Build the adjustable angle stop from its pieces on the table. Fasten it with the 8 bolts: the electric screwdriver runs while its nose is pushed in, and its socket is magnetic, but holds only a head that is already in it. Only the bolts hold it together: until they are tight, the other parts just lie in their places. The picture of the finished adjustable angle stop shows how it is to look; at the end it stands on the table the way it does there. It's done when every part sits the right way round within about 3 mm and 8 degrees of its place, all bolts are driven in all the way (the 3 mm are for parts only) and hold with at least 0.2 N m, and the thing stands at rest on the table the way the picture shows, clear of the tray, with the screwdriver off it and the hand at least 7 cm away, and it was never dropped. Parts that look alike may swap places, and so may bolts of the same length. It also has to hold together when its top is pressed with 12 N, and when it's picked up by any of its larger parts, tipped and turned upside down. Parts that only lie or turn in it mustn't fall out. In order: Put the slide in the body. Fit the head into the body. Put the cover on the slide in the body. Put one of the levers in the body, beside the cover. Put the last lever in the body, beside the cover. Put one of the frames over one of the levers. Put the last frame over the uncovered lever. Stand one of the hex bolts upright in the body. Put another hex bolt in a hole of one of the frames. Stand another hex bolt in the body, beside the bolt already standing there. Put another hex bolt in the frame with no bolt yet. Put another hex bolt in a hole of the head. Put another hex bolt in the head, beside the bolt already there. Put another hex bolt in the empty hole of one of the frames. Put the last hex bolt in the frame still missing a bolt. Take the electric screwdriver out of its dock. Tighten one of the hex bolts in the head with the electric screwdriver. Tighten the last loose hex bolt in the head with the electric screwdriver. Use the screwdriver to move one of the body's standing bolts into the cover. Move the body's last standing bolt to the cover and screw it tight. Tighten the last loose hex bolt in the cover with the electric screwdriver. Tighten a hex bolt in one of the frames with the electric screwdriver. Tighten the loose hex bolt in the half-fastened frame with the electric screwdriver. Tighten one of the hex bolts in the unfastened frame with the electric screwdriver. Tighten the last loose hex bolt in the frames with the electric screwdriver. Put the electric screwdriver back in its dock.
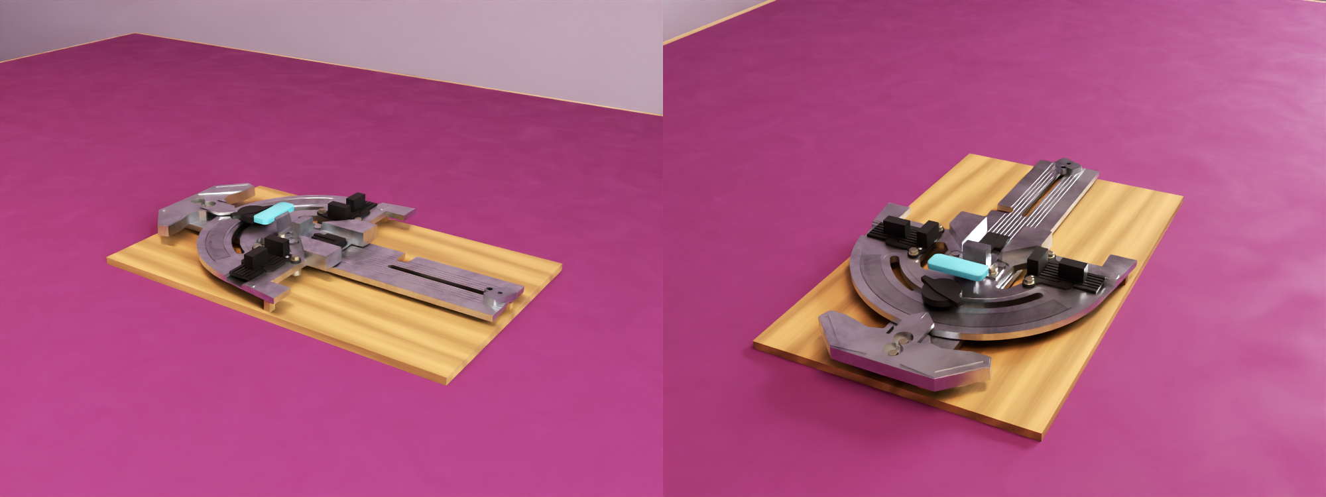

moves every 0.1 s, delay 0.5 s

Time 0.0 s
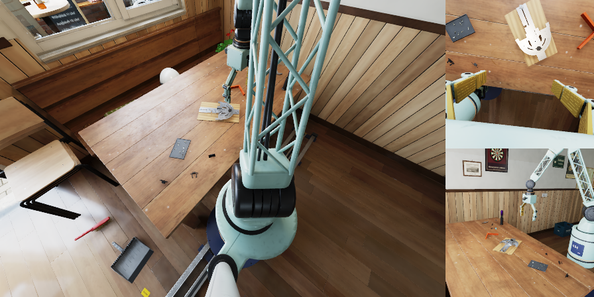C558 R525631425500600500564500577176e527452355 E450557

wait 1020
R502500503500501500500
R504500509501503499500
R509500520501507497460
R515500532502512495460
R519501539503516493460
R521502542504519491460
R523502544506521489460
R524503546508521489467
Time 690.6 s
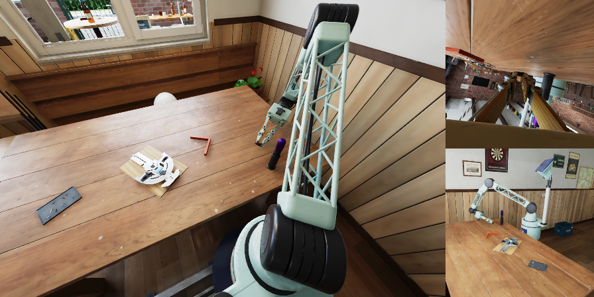C550 R555652399445535424583523450016e583520402 E475549

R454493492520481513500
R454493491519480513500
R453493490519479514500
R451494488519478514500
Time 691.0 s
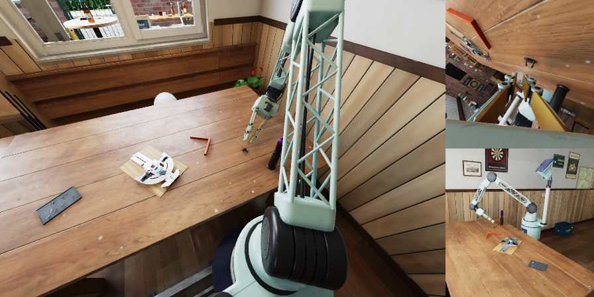C550 R535646395456549425585550482004e562502395 E475549

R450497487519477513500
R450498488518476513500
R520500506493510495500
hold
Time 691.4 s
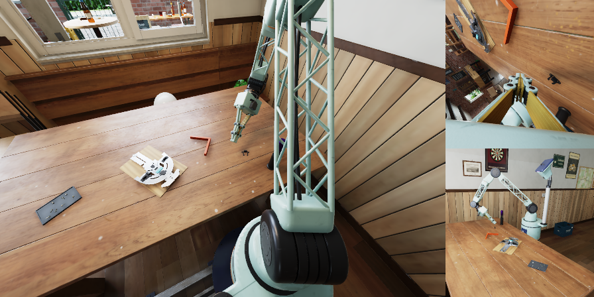C550 R515642391467563429572565524000e542489385 E475549

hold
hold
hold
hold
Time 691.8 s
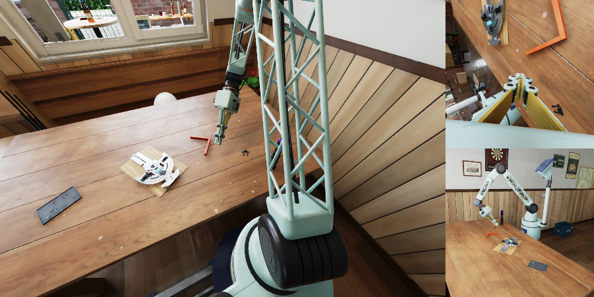C550 R495640385478574436547565560000e529482377 E474549

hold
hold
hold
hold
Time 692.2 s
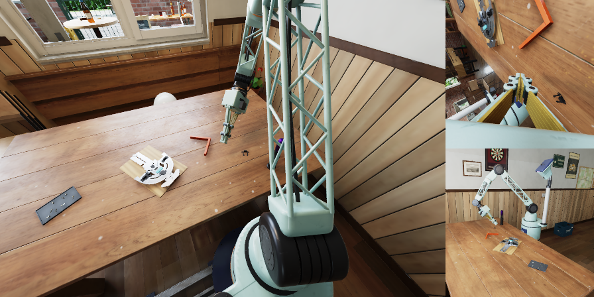C550 R506641388471568432562567541000e536485381 E475549

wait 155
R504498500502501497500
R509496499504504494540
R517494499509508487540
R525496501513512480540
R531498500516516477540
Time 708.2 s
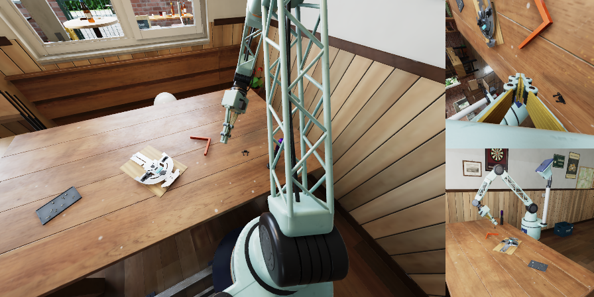C550 R506641388471568432562567541000e536485381 E475549

R535504501517519476540
R537510499517522477538
R537516498517523479500
R531522498515520483500
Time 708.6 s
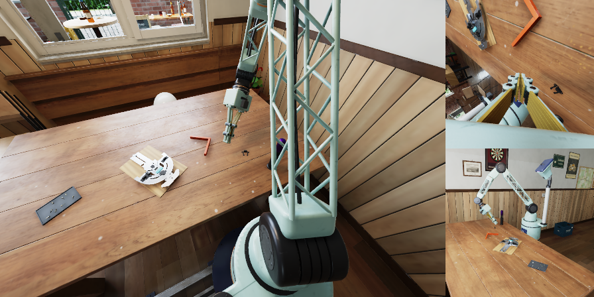C550 R513640388477579443577550539016e538475370 E475549

R522526498511517487500
R514524500507511490500
R509516500504506494500
R503508500502503496500
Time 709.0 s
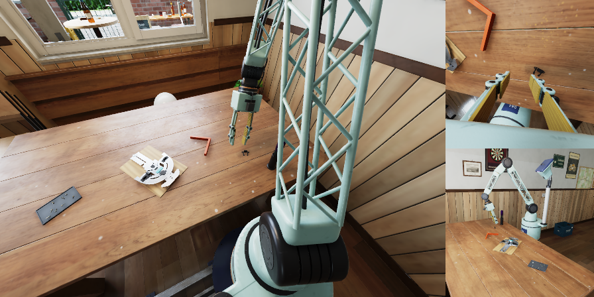C550 R529644388490595469597515517068e541463354 E475549

R501503500501501498500
hold
hold
hold
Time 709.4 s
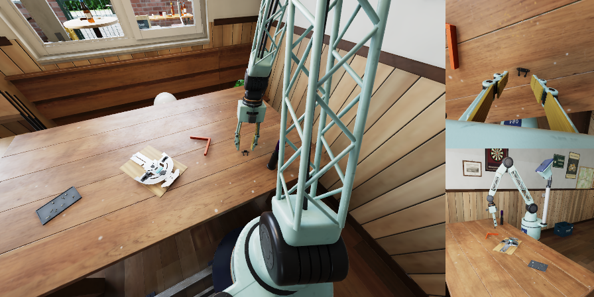C550 R536654388498598481600502499068e541464355 E475549

hold
hold
hold
hold
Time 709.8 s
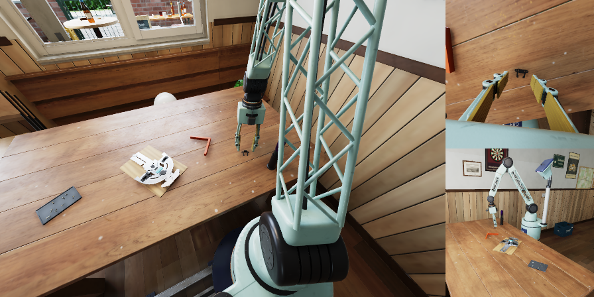C550 R536655388499598482600500498068e540464355 E475549

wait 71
R500501500500500500460
R501506500500500500460
R502510500500500500460
R503513500501500500469
R502512499
R501510499
R500507499
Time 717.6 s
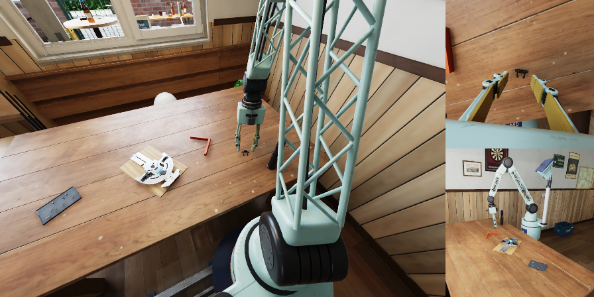C550 R536656388499598482600500498055e540464356 E475549

hold
R500500500500500500475
hold
hold
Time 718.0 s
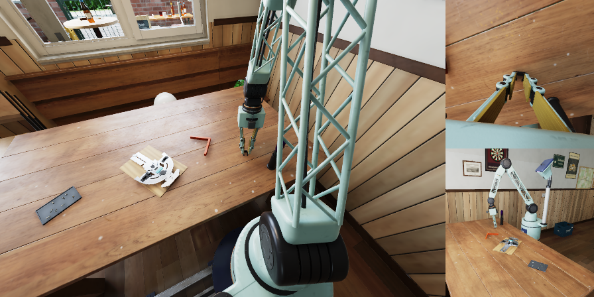C550 R537661387499598482600500498025e541467360 E475549

hold
hold
hold
hold
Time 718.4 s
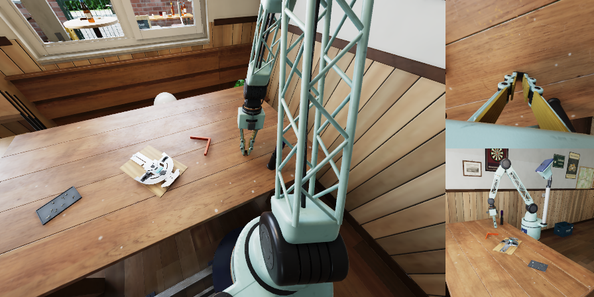C550 R537662387499598482600500498017e540468361 E475549

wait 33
R500499500
R500494500
R498488500500498500500
R486482497502488500500
R472481494502478501500
R460486493502472500500
R455494494501469501500
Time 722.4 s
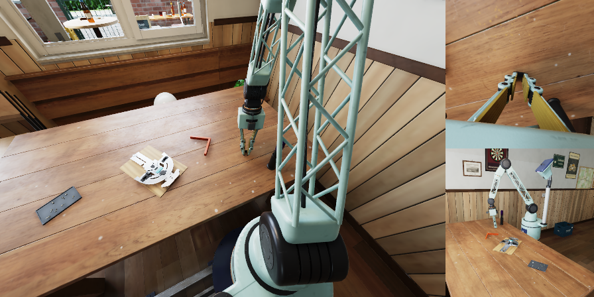C550 R537661387499598482600500498016e541467360 E475549

R453498493499467502500
R454498493499467502500
R453497493499468503500
R452496492499468503500
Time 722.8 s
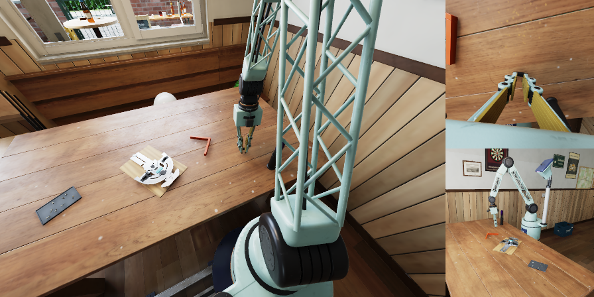C550 R529654386503599486598500521016e531461351 E475549

R452497492500468503500
R452499492500468503500
R452498491500468502500
R451498491499468502500
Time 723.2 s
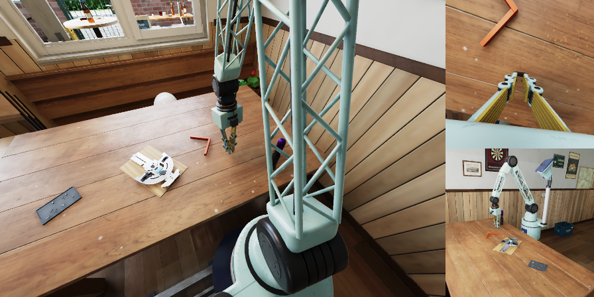C550 R509652382510599489576499565016e515461345 E475549

R451498492500469502500
R451499493500469502500
R450500491500469502500
R450500491500469502500
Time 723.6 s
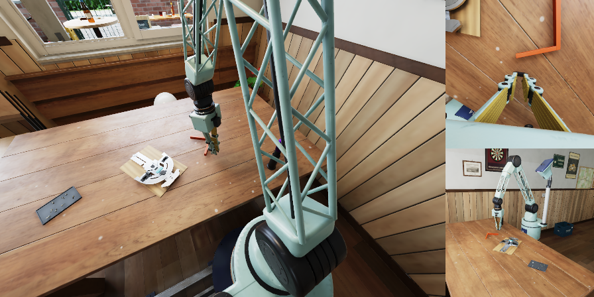C550 R488651379514599495535500594016e501461338 E475549

R450499491501470502500
R450499491501470502500
R449500493501471501500
R450502494501472501500
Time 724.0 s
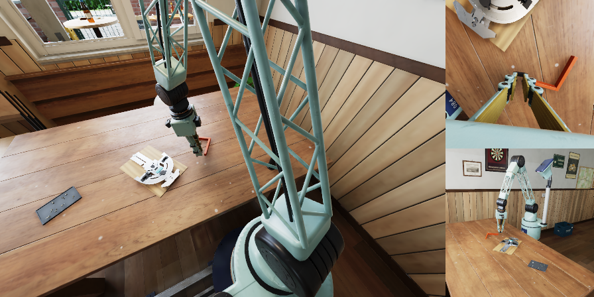C550 R466650375515599502488500599016e488462330 E475549

R456503495501475501500
R464503495501479501500
R473505497500484501500
R481509498500488500500
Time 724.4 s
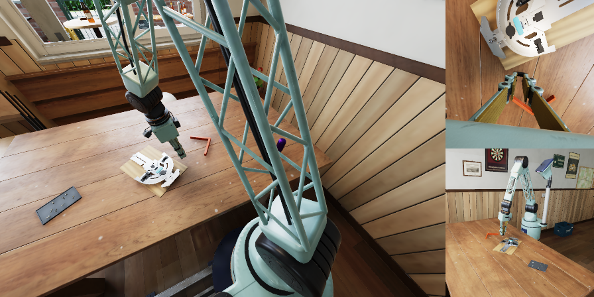C550 R445649371513599510445498583016e477464323 E475549

R490511499500493500500
R497510500
R501506500
hold
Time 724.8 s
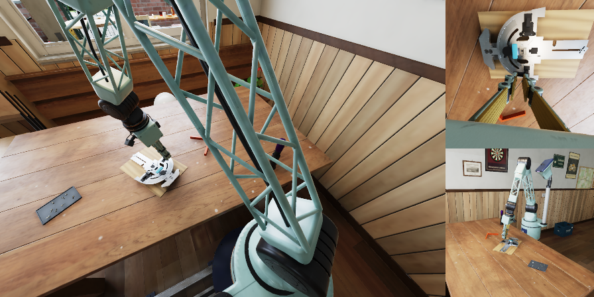C550 R426651368510598516418499557016e469467320 E475549

R500500500
hold
hold
hold
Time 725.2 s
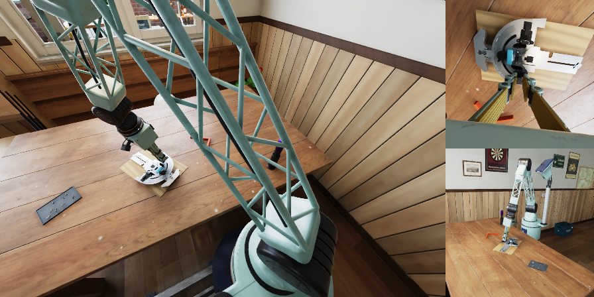C550 R423654368509598516414499552016e465470321 E475549

hold
hold
hold
hold
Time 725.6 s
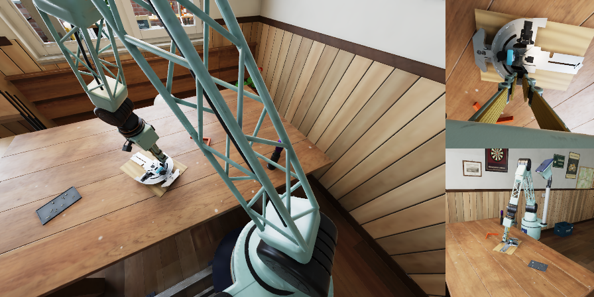C550 R423655368509598516414499552016e465470321 E475549

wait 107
R500501500
R500504500499500500500
R500506500
R499505500
R500503500
hold
R500501500
hold
hold
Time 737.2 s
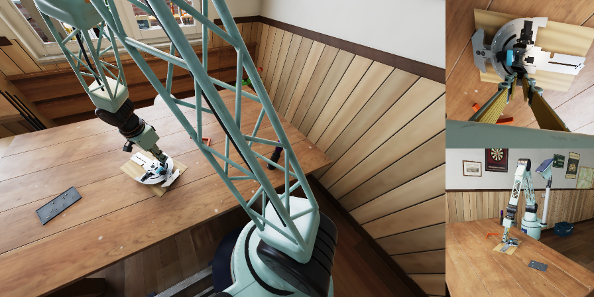C550 R423656368509598515414500552016e464471322 E475549

hold
hold
hold
hold
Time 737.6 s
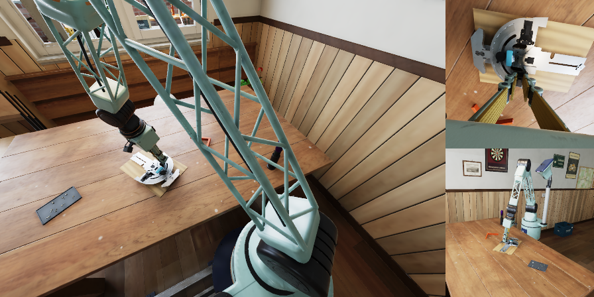C550 R423657368509598515414500552016e464471322 E475549

hold
hold
hold
hold
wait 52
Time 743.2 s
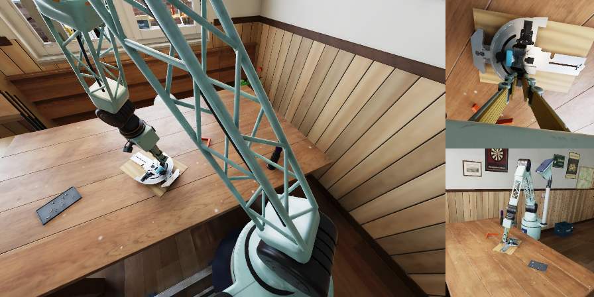C550 R423657368509598515414500552016e464471322 E475549

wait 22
R500501500500500500515
R500501500500500500507
hold
hold
hold
hold
hold
hold
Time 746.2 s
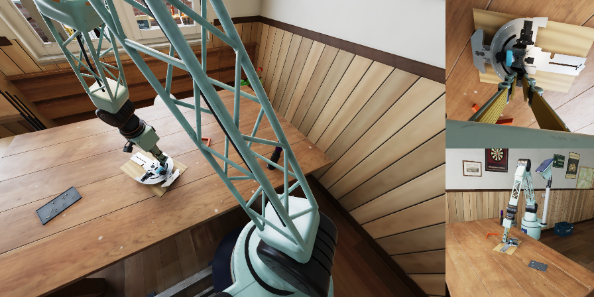C550 R423657368509598515414500552030e464471322 E475549

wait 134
E505499
E526498
E558496
E592493
E620491
E636490
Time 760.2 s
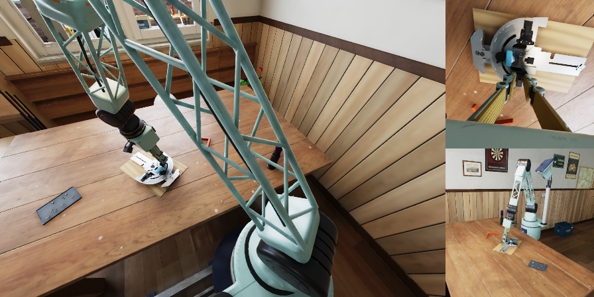C550 R423657368509598515414500552024e464471322 E475549

E638490
E626490
E601492
E566495
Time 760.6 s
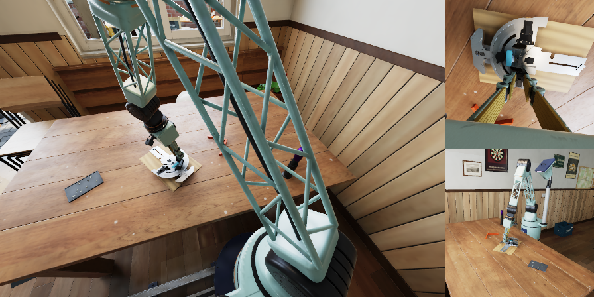C548 R472657387513598512436500577024e496472330 E494548

hold
hold
hold
hold
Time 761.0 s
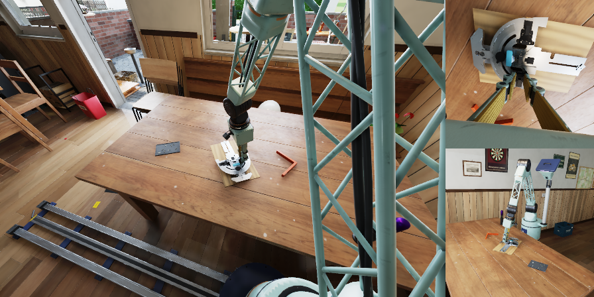C546 R552658382517598504481500598024e545472321 E523546

hold
hold
hold
hold
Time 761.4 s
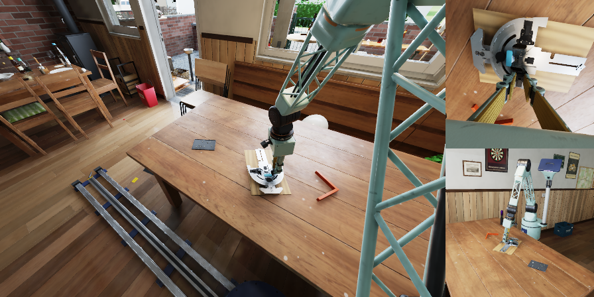C545 R577658372518598501498500600024e560473313 E532545

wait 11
R500497500
R499492499
R496486503
R490482512500499498500
R481482521499498497540
R472485529499497496540
R466490532498496495540
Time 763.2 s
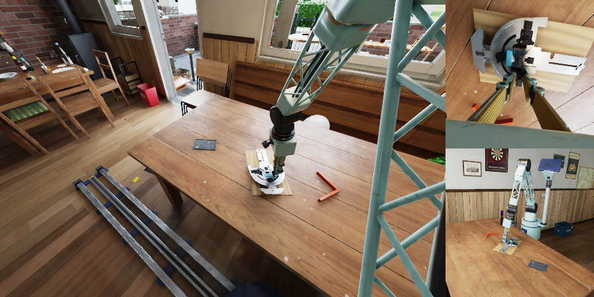C545 R577656372518598501498499600024e560472312 E532545

R462495532498495494540
R461498531498496494540
R460499530499496494540
R460501528500496494540
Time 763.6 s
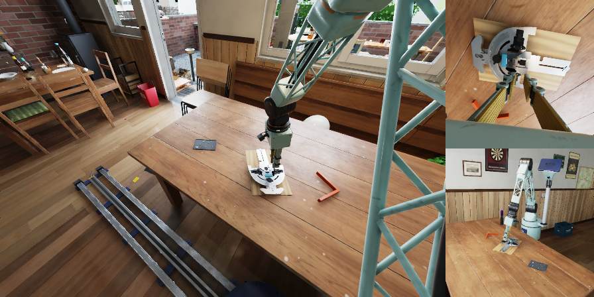C545 R569649380521598501495500600025e553471311 E532545

R460502527500496495538
R460501526500496495500
R458499525501497494500
R456498524501497494500
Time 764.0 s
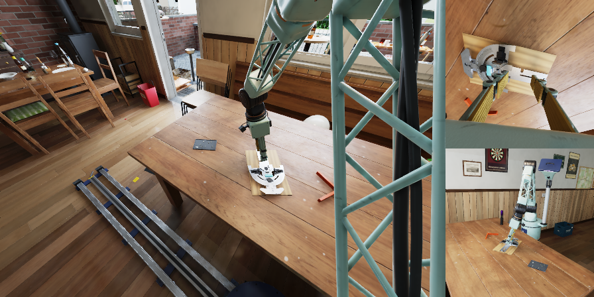C545 R552647393530596499489505599082e539478318 E532545

R455500524501497494500
R455501523502498494500
R454501522502498494500
R456501521503498494500
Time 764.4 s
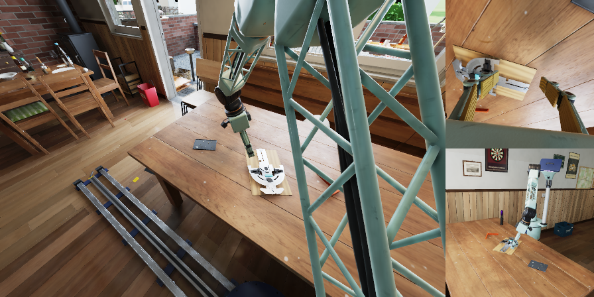C545 R534647405538593499485507599120e525486324 E532545

R457502520503498494500
R457503518503498493500
R457504517504499493500
R456503515504499494500
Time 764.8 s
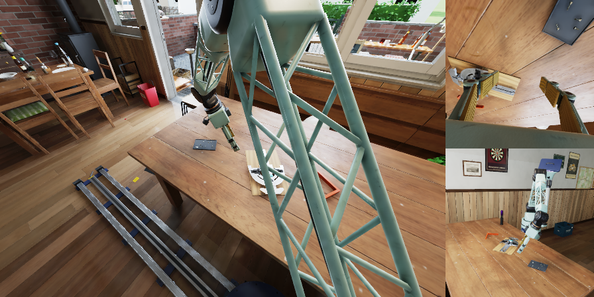C545 R515646415546589501483508598120e510497329 E532545

R454502513504499494500
R453502509505499494500
R453501506505499495500
R458500503504499496500
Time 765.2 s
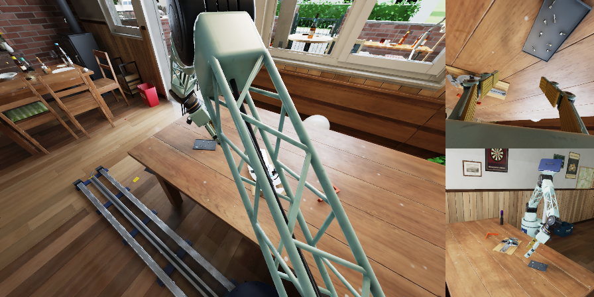C545 R496647422554584504483507598120e494509333 E532545

R466501501503498497500
R475501500503498498500
R483500500502499499500
R490500500
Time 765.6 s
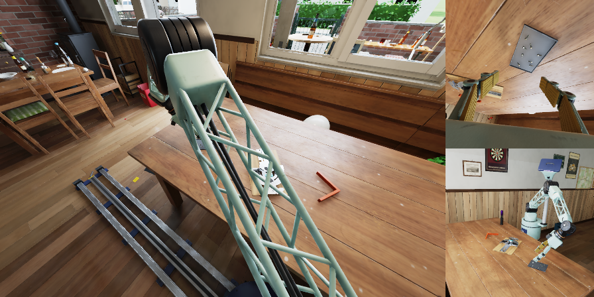C545 R473647427561579509483502598120e479522333 E532545

R496501500
hold
hold
hold
